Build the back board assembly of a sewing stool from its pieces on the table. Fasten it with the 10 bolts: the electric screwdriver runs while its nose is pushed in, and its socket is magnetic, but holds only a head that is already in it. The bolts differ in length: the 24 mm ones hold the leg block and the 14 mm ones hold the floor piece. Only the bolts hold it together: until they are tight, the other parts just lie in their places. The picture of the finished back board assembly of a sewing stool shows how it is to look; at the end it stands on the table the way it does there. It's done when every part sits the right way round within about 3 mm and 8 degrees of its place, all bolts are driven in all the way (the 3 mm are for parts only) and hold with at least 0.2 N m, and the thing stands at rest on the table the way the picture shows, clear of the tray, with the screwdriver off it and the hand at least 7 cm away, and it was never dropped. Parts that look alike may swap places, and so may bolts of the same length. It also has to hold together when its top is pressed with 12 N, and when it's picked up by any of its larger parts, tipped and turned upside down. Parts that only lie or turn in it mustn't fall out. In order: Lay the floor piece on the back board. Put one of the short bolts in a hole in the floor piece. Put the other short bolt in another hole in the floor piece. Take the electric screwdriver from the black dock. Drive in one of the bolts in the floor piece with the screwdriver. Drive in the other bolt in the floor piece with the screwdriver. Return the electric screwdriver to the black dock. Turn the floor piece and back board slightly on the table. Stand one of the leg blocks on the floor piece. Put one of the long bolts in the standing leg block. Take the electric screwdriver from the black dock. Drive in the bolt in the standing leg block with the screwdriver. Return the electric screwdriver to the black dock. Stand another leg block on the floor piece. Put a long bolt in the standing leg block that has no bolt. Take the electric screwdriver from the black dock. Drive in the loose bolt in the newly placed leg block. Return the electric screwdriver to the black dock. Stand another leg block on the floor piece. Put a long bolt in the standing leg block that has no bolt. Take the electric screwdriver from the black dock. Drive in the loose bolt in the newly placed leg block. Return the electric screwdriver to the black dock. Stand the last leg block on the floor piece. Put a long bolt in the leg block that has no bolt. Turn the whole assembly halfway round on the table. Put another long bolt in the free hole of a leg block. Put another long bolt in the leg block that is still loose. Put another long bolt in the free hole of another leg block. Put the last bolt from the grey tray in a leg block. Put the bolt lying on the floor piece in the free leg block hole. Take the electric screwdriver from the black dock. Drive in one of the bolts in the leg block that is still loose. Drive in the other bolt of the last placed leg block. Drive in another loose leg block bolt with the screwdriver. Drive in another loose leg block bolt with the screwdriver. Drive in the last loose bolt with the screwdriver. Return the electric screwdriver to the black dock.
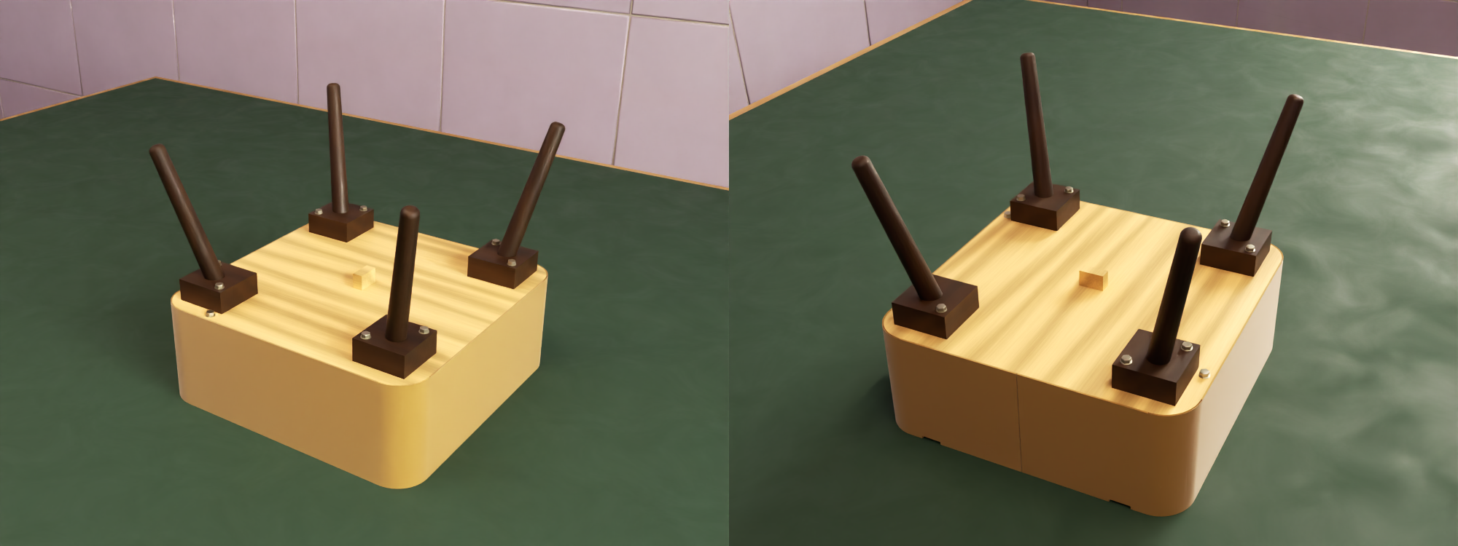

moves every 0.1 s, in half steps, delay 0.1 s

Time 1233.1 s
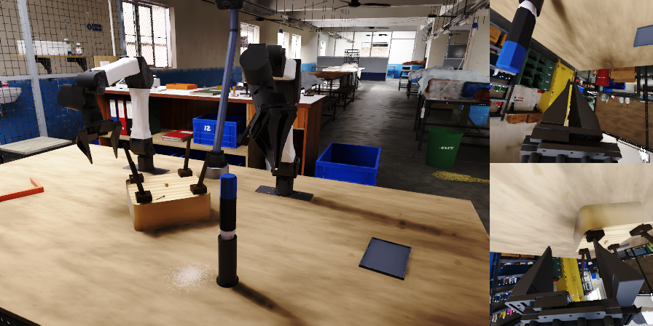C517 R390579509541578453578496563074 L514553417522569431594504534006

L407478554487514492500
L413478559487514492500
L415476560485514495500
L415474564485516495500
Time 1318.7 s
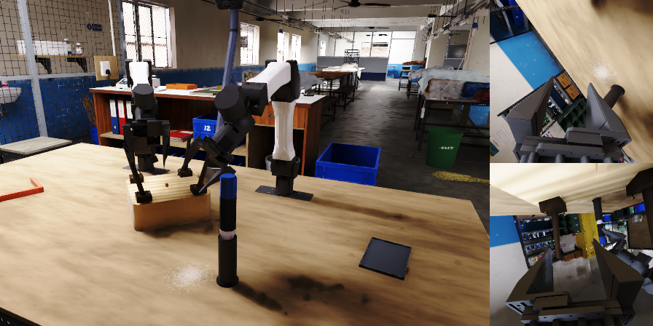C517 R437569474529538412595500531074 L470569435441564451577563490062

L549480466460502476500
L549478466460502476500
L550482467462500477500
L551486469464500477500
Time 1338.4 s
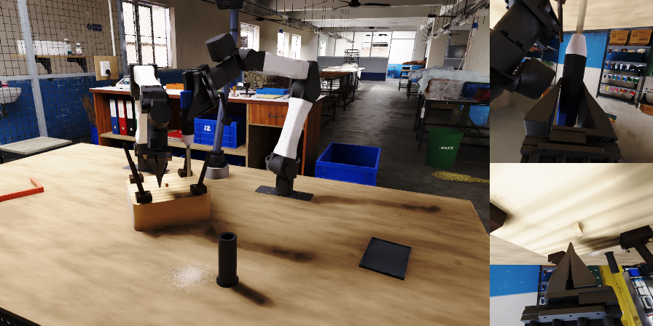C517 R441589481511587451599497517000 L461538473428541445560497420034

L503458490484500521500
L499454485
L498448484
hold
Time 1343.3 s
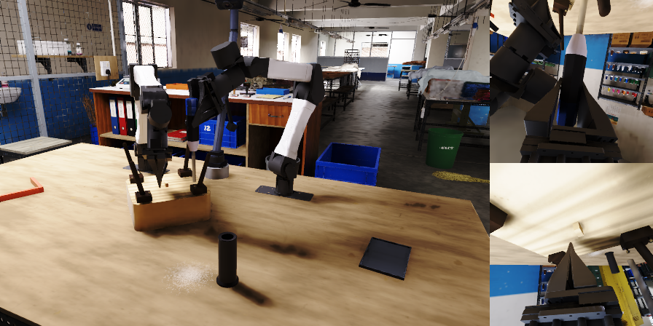C517 R441590481511587451599497517000 L463542473428542445560497420034

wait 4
L488440489
L488442491
L490444491484502521500
L491448493
L491450493
L491448493484502521500
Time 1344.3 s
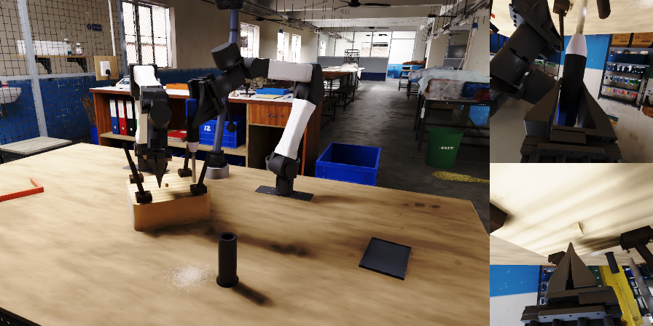C517 R441590481511587451599497517000 L464543474427541445559497419034

L488446491
L488446491484502521500
L488448491485502518500
L491450493
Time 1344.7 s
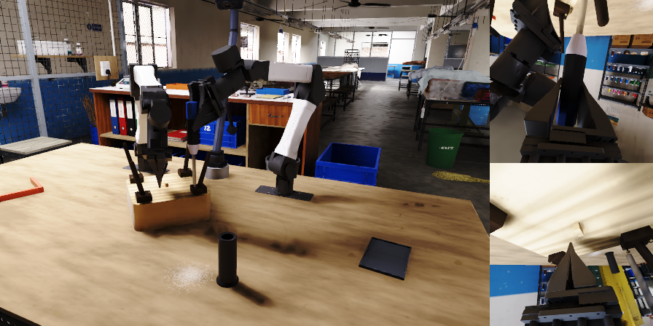C517 R441590481511587451599497517000 L463544474427542446559498419034

L493454492487502517500
L493458492488502515500
L493458492
hold
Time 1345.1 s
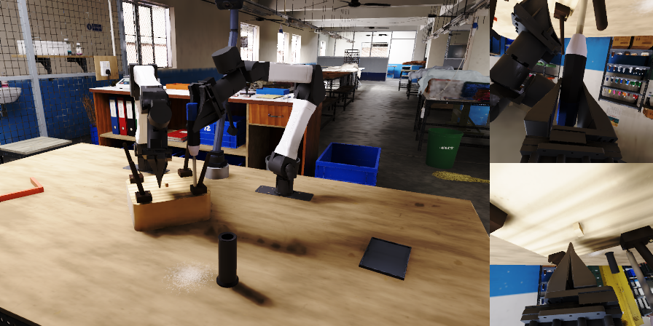C517 R441590481511587451599497517000 L464545474427542446558498419034

hold
L491458493
hold
hold
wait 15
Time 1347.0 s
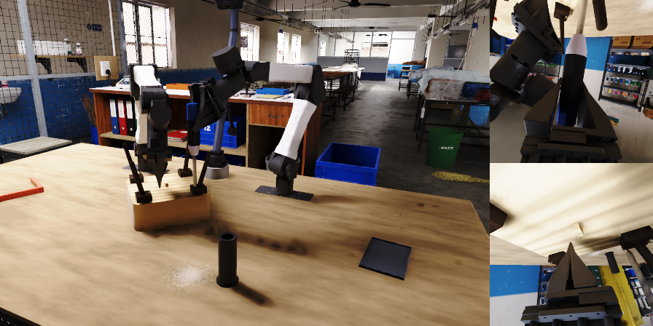C517 R441590481511587451599497517000 L464545474427542446558498419034

hold
hold
hold
hold
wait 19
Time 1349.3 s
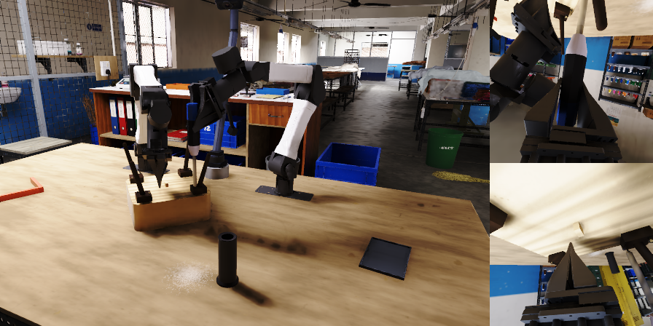C517 R441590481511587451599497517000 L464545474427542446558498419034

hold
hold
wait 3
L492460494
L490468501493502511500
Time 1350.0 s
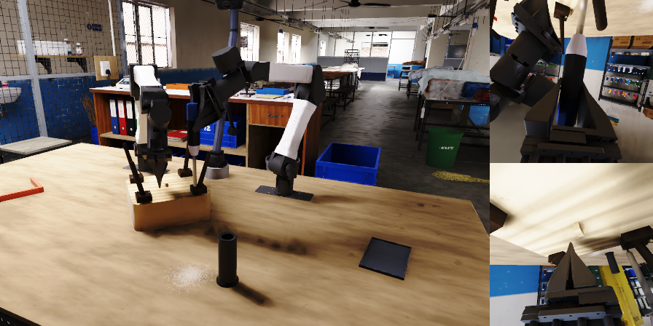C517 R441590481511587451599497517000 L464545474427542446558498419034

L487474505495502510500
L485468501494502513500
L485464493491500512500
L491466486489500510500
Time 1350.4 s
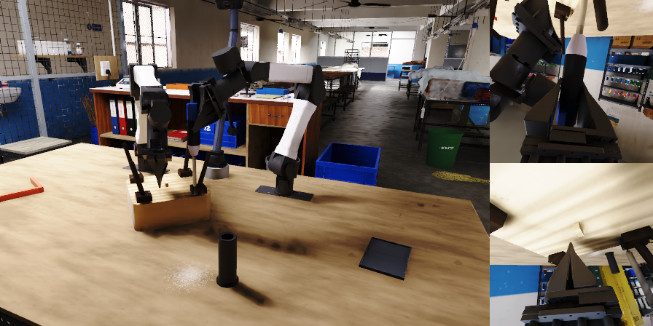C517 R441590481511587451599497517000 L463545475427542447558498419034

L498470482489498506500
L502478489491498505500
L506486494494500502500
L508492499496500501500
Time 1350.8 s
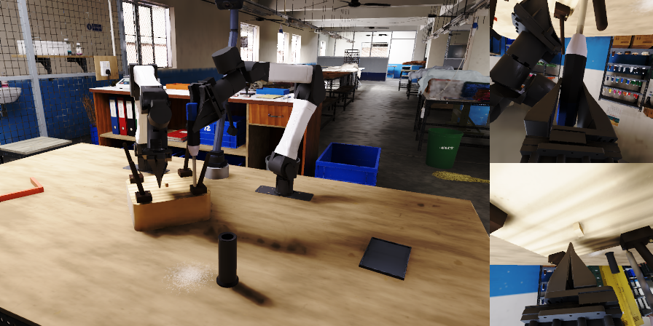C517 R441590481511587451599497517000 L464545474427542446558497419034

L508496504499500503500
L503496509501502502500
L498494511501502504500
L494488508500500506500
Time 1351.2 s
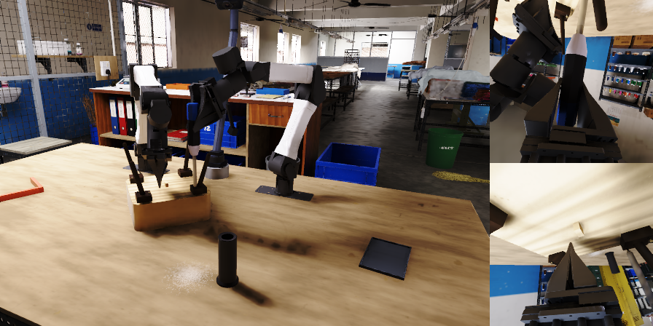C517 R441590481511587451599497517000 L464545475426542447557498418034

L491480503497500510500
L485470501493500511500
L483464495492500513500
L485462488491500512500
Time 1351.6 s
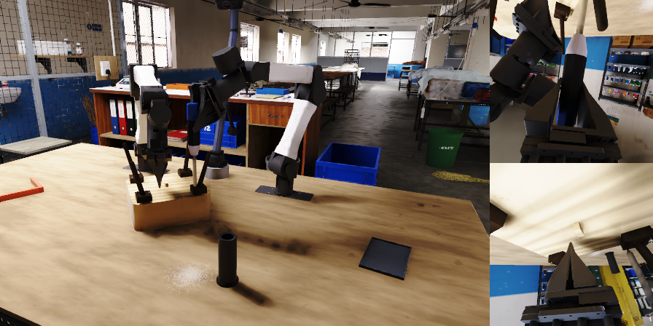C517 R441590481511587451599497517000 L463545475427542446558498419034

L489464481489500512500
L491466482489500510500
L496472482490498508500
L504484488492498503500
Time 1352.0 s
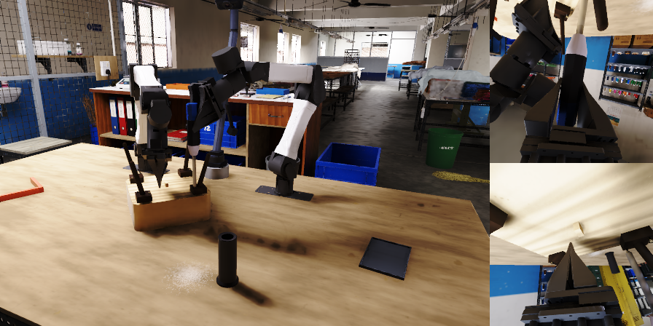C517 R441590481511587451599497517000 L464545474427542446558497419034

L510492492496500501500
L510496499498500501500
L508496504498500501500
L503494509499502503500
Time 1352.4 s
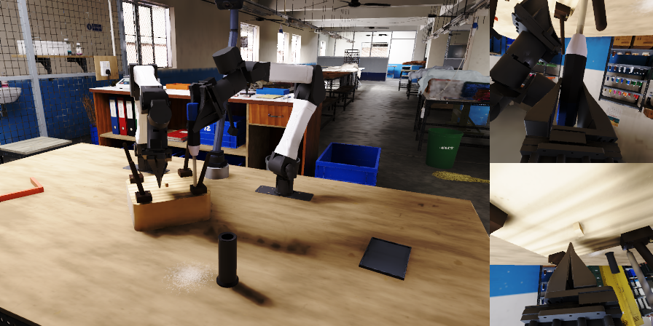C517 R441590481511587451599497517000 L464545474426542447558498418034

L497488510499502504500
L491478503496500508500
L485470499493500511500
L485464493491500512500
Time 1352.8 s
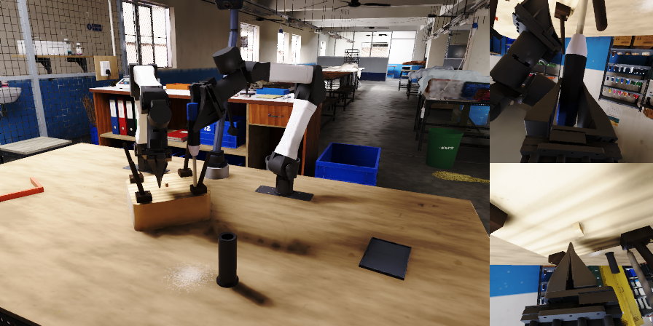C517 R441590481511587451599497517000 L464545475426542447558498418034

L485462488491498512500
L490466489493500509500
L492470490
L493472492
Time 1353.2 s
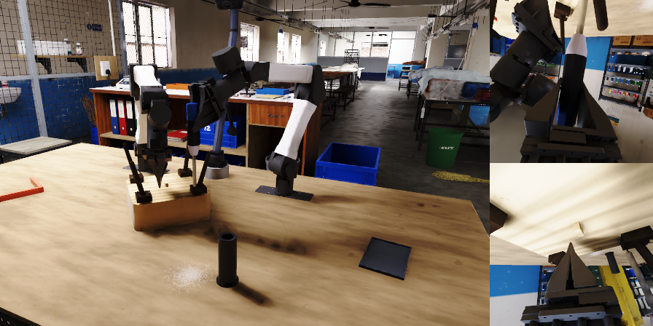C517 R441590481511587451599497517000 L463545474427542446558498419034

hold
hold
hold
hold
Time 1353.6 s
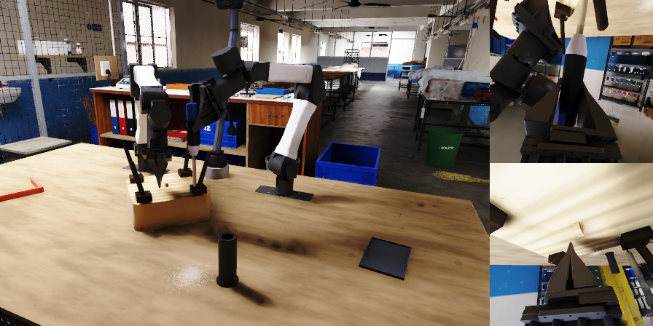C517 R441590481511587451599497517000 L464545474427542446558498419034

hold
hold
hold
hold
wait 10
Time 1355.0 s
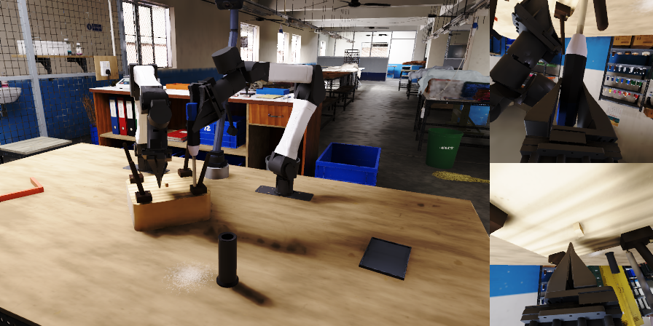C517 R441590481511587451599497517000 L464545474427542446558498419034

hold
L493472492493500509500
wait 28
L494478500494502508500
L494484508498502507500
L493482509
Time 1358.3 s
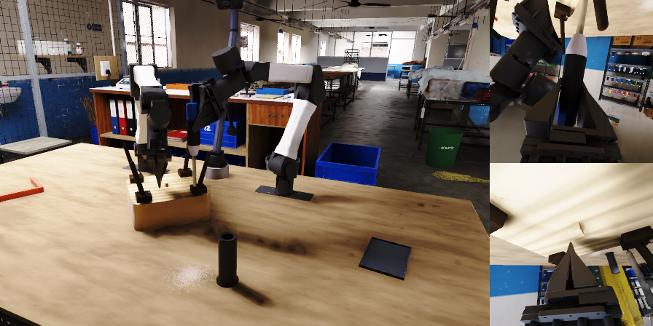C517 R441590481511587451599497517000 L463545475426542447558498418034

L490478508497502510500
L489470498493500511500
L490462484489498512500
L491462482489498510500
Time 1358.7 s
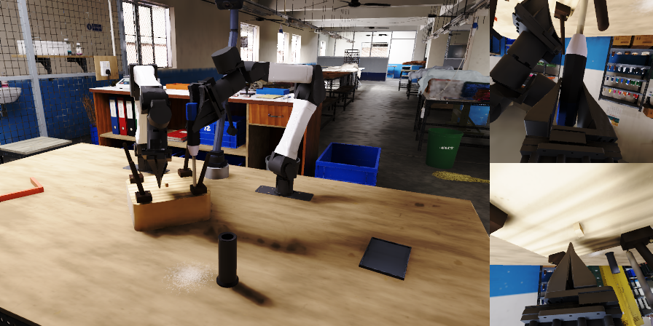C517 R441590481511587451599497517000 L463545475427542446558498419034

L494466483488498508500
L502476487491500505500
L508486493494500502500
L509492497496500501500
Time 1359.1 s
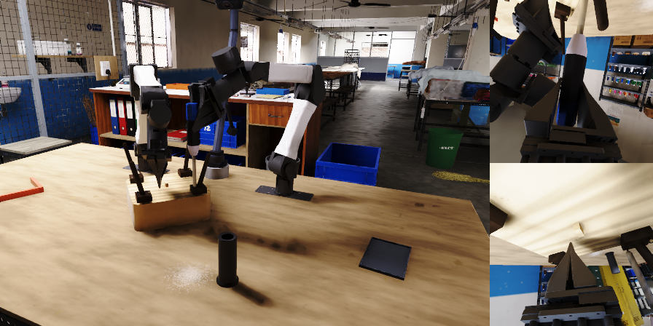C517 R441590481511587451599497517000 L464545474427542446558497419034

L510496503498500501500
L505496507501500502500
L500494513501500504500
L495490510500500506500
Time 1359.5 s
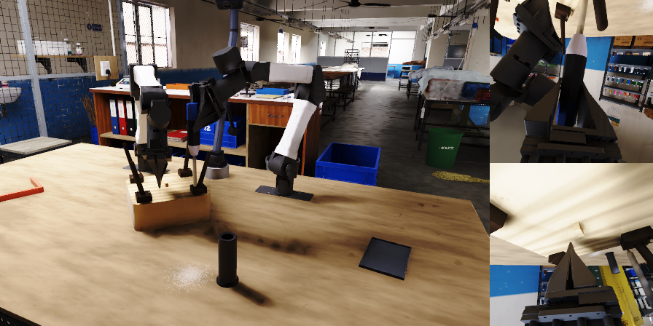C517 R441590481511587451599497517000 L464545475426542447558498418034

L490482508499502509500
L485472505495502510500
L483462500492500513500
L484458491490500514500
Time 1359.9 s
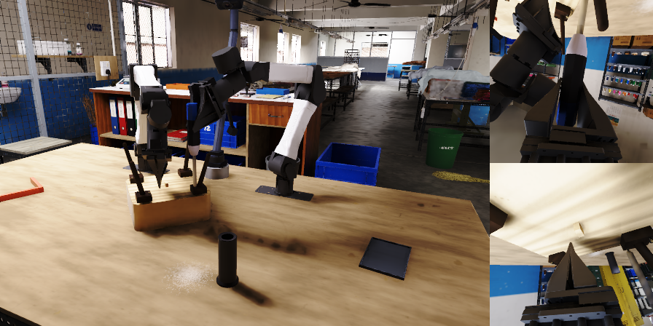C517 R441590481511587451599497517000 L463545475427542446558498419034

L490458482489500512500
L493460481489500510500
L495464480488498508500
L501476485491498505500
